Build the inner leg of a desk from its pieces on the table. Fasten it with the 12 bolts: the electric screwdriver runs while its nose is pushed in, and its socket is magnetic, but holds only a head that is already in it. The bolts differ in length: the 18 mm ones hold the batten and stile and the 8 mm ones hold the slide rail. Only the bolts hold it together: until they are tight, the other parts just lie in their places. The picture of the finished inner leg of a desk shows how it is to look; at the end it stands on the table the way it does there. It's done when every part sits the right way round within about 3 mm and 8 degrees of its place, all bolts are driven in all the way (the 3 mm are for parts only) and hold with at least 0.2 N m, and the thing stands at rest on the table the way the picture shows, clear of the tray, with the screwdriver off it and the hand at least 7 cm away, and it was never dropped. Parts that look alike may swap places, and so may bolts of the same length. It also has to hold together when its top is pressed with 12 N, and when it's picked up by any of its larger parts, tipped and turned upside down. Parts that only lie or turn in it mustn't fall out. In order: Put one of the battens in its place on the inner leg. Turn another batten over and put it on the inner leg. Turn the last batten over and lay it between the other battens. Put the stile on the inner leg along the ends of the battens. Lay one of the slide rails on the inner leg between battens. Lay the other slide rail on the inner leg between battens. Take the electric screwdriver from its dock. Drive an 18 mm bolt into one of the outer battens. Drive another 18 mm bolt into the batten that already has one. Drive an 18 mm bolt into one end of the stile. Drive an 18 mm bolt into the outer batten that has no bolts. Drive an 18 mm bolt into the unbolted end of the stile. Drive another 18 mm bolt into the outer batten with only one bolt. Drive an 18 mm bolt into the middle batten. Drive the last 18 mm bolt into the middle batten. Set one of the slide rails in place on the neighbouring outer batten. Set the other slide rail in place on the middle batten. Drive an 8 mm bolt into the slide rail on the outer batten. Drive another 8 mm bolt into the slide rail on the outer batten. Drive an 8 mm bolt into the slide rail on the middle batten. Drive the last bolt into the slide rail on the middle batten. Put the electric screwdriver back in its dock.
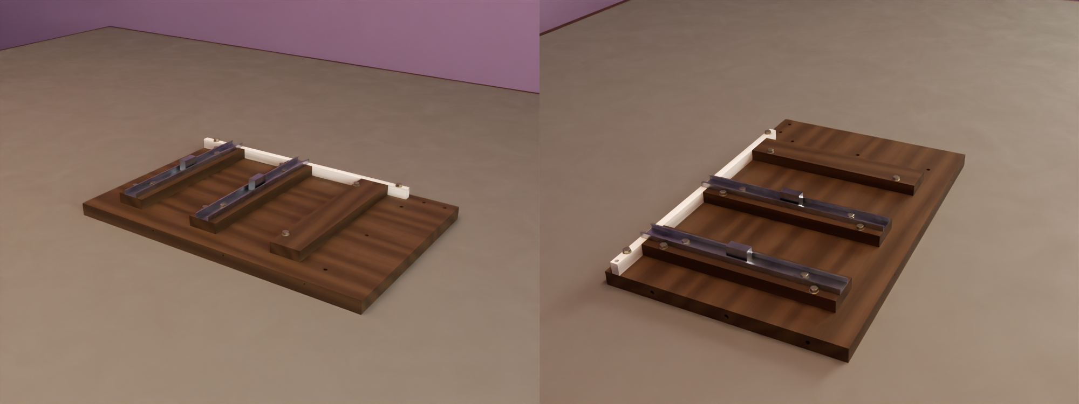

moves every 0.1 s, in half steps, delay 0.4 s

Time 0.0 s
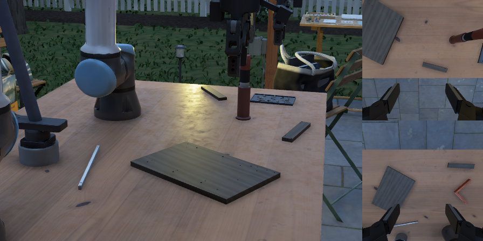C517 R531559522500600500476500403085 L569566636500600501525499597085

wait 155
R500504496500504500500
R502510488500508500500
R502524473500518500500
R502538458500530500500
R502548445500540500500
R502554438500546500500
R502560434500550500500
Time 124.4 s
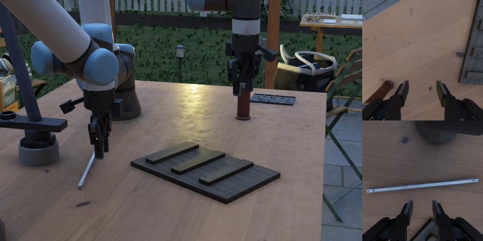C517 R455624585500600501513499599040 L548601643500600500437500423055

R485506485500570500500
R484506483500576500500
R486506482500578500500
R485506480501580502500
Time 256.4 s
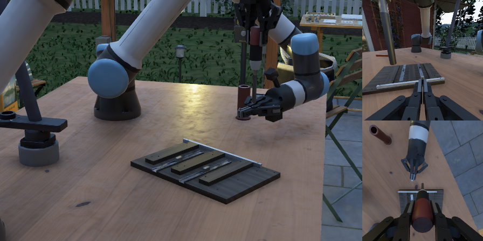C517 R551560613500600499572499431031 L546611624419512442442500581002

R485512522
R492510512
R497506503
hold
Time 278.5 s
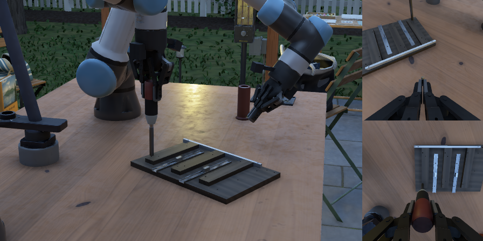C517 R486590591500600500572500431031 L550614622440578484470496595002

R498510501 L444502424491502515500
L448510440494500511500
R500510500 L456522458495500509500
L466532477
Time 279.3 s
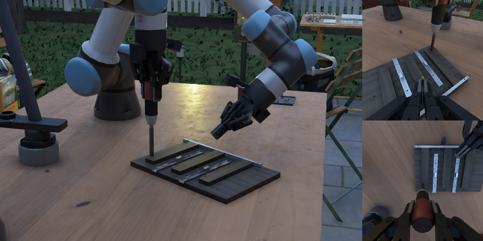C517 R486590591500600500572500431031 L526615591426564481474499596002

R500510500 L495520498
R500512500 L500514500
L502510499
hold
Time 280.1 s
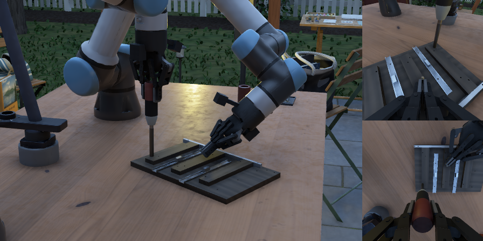C517 R486590591500600500572500431031 L520626590426564480473499596002

R497510499
hold
R499504498
R500498500
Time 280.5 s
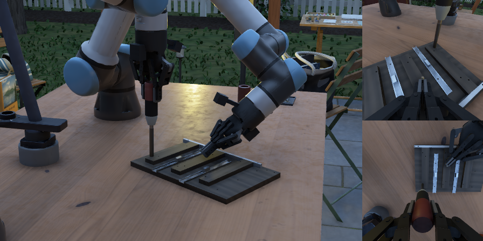C517 R486590591500600500572500431031 L520626590426564480473500596002

R500496500
hold
R499500498
hold
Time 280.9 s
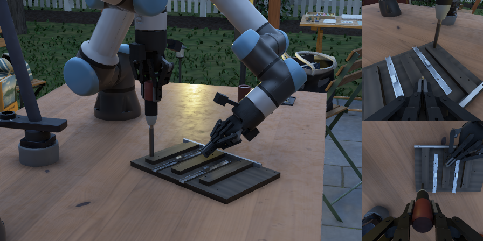C517 R486590591500600500572500431031 L520626590426564480473500596002

R500500500
hold
hold
hold
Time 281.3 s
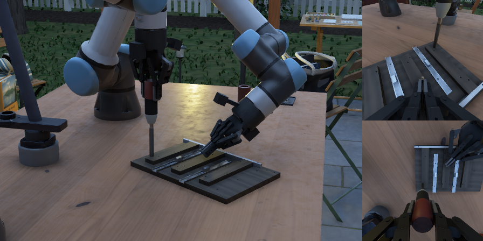C517 R486589591500600500572500431031 L520626590426564480473500596002

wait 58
R500498500
R500492500
R500480500
R503464501
R509454505
R522452510
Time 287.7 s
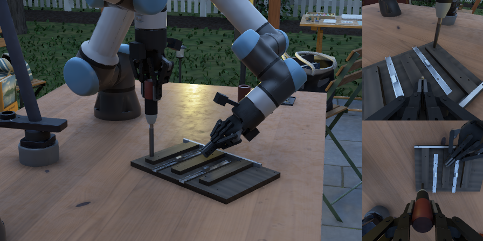C517 R486589591500600500572500431031 L520626590426564480473500596002

R536456517 L500502500
R549464523 L500494500
R556474528 L503484501
R560476533 L508472503
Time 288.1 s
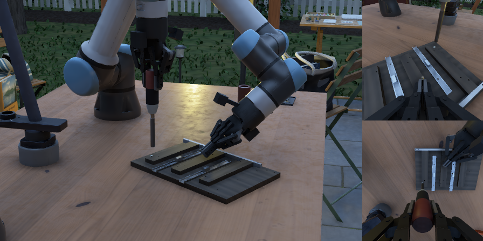C517 R487582591500600500572500431031 L520626590426564480473500596002

R561478535 L518460506
R561478535 L531450511
R559476536 L544446516499498503500
R561476535 L553452527496494506500
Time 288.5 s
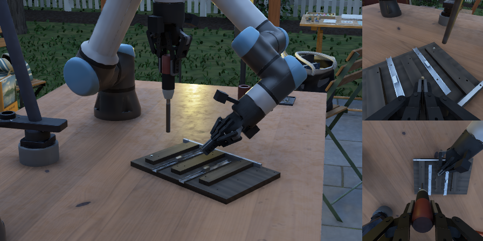C517 R498574597500600500572500431031 L520623590426564480473499596002

R562478534 L554462540493490514500
R564480533 L549480558487482525500
R562478532 L541496571482476534500
R561478530 L538506579480472539500
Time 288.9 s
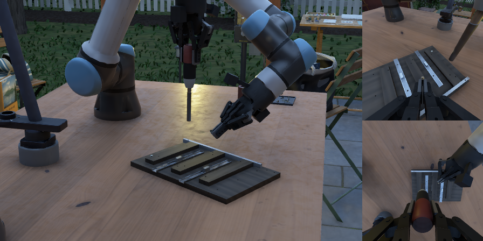C517 R511569605500600500572500431031 L528613593426564478472500596002

R559478531 L536512580479474544500
R557480532 L531512574481478541500
R557480532 L526510565483484538500
R554486529 L518506547488490527500
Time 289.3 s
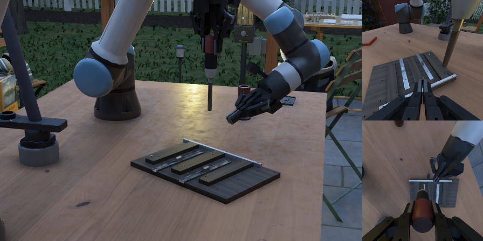C517 R525565612500600500572500431031 L538609606421546461457504590002

R546498526 L512506528492494517500
R529510518 L504502509497498508500
R517518510 L502502504
R509516505
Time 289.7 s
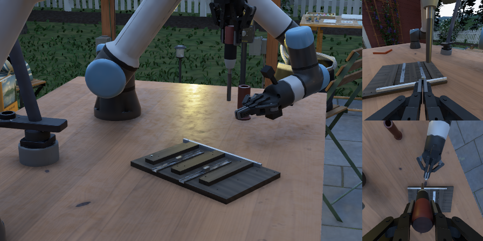C517 R537560619500600500572500431031 L544611621419518444443501582002

R503510501
R500504500
hold
hold
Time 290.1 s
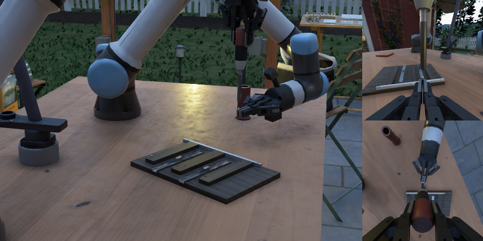C517 R543563622500600500572500431031 L545611623419512442442500581002

hold
hold
hold
hold
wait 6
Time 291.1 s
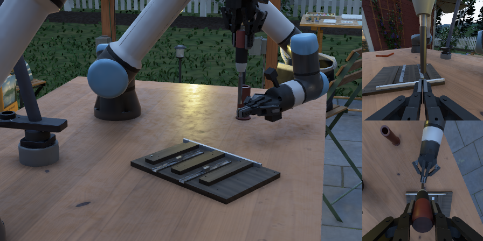C517 R543564622500600500572500431031 L545611623419512442442500581002

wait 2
R499500498
R499504498
R498508496
R498510496
R499510498
R500512500
R500510500
R500512500 L500498500
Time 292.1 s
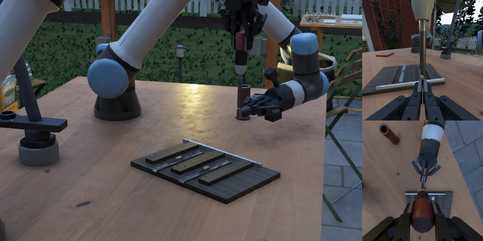C517 R543566622500600500572500431031 L545611623419512442442500581002

R500514500
R500514500
hold
hold
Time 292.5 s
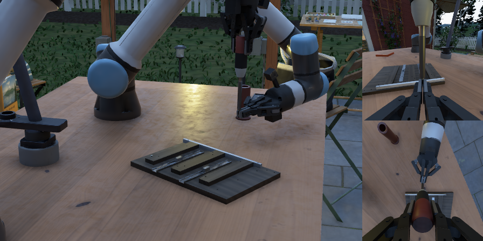C517 R543568622500600500572500431031 L545611623419512442442500581002

R500506500
R500502500
R500500500
R499498498
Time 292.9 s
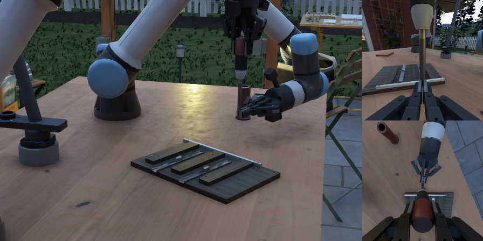C517 R543569622500600501572500431031 L545611623419513442442500581002

R499498498
hold
hold
hold
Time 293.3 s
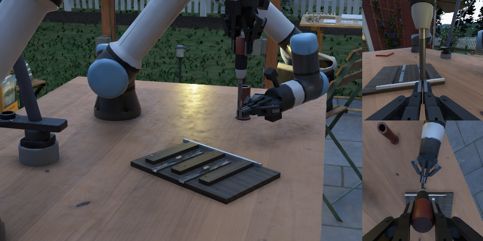C517 R543568622500600500572500431031 L545611623419512442442500581001

hold
hold
R500498500 L500500500500500500514
L500500500500500500505
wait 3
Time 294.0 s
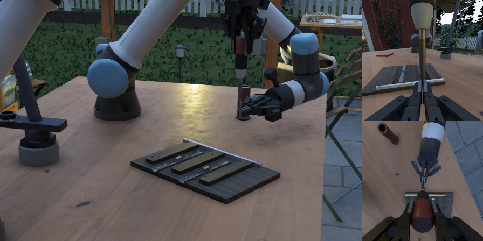C517 R543568622500600501572500431031 L545611623419512442442500581005

hold
R500494500
R500488500
R500482500
R500478500
R500482500
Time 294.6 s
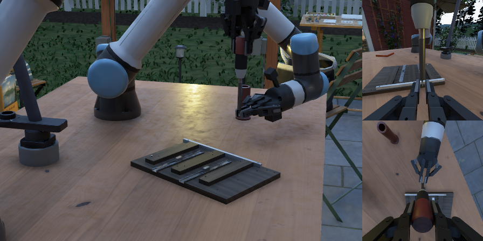C517 R543568622500600500572500431031 L545611623419512442442500581011

hold
hold
hold
hold
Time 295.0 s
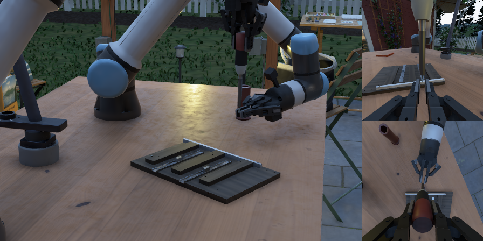C517 R543565622500600500572500431031 L545611623419512442442500581011

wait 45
L503500501
R498496501 L506500504
R491496499 L514500513503500501500
R481498495 L525498524507500501496
R462506492 L537498541516498502500
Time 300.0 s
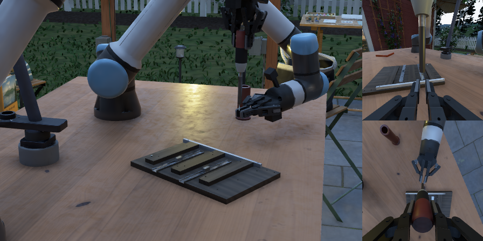C517 R543564622500600500572500431031 L545611623419512442442500581011

R442516488 L549502558529494503500
R426526486 L555504572545492503500
R419534484 L556504585556488504500
R418536485 L555506587561484504500
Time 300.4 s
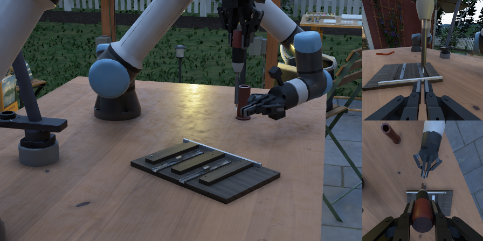C517 R540564621500600500572500431031 L549611627419514443442496581003

R419532483 L555508587561480506500
R430534484 L558506590563478504500
R447538488 L558508590562474502500
R469536494 L556510589562470502500
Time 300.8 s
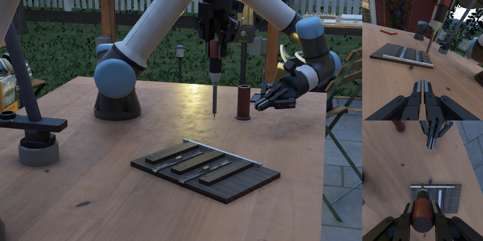C517 R524571618500600500572500431031 L561612644423531444436468570004

R486528497 L553508588559468501500
R496520500 L546508591558464499500
R498510501 L529510594560460498500
R500502500 L511512597561452496500
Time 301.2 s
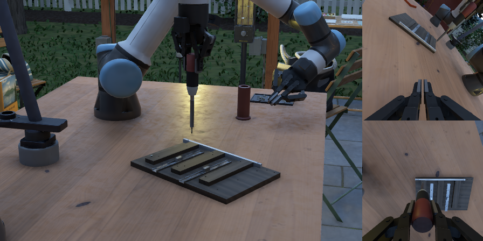C517 R510579615500600500572500431031 L573614663431553450428440536004

L495512600560448492500
L486510604559444490500
L483506603556440489500
L482504606554436483500
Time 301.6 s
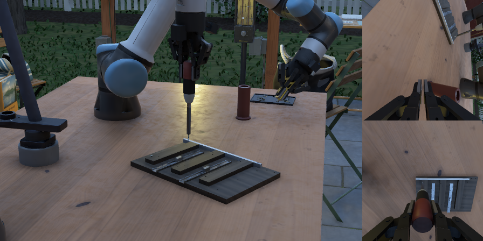C517 R509583615500600500572500431031 L581616684444572460426435486004

L479504605549434481500
L478508605545432478500
L478512601540432476500
L480514591534438477500
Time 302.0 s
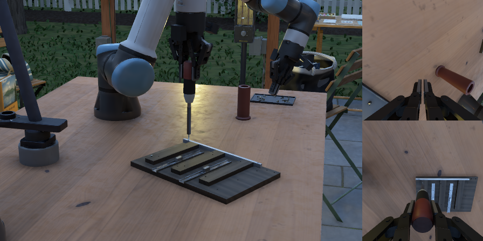C517 R510583615500600500572500431031 L579618706464589473441456432004

L483518577525448478500
L489524555517462484500
L497528528511478491500
L498528512507490495500
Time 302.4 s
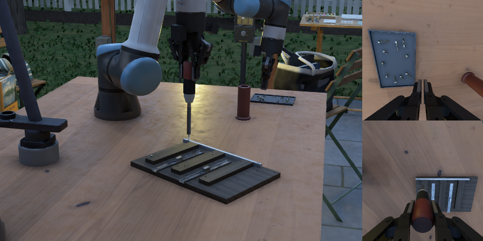C517 R510583615500600500572500431031 L574620729488599490481488403004

L498518501
hold
L499502498
hold
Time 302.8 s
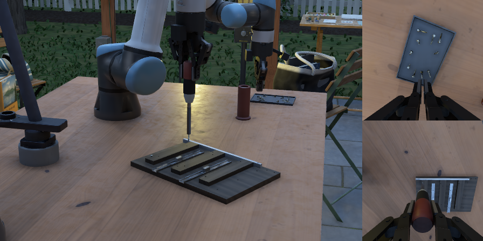C517 R509583615500600500572500431031 L572625739499600500505500400004

hold
hold
hold
hold
hold
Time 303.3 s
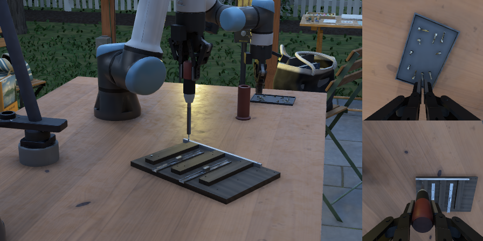C517 R510583615500600500572500431031 L572626739500600500505500400004

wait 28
L500502500500498500500
R497500499 L500508500500494500500
R494502496 L498514501500492500500
R492502497 L498518501500490500500
R495502498 L498520501500492500500
R497502499 L500518500
R499502498 L503512501
R502504499 L505504502
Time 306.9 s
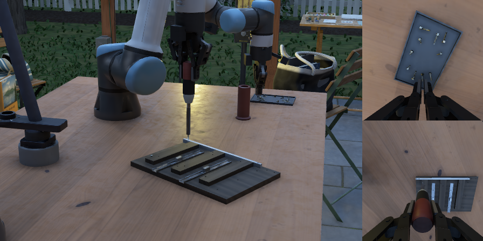C517 R509583615500600500572500431031 L572628739499600500509500400004

R502504499 L507502501
R500504500 L506500499
hold
L500500500500500500496
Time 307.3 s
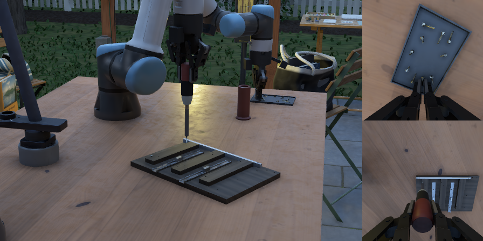C517 R508584614500600500572500431031 L572632739499600500512500401003

L498500501
hold
L497500499500500500509
hold
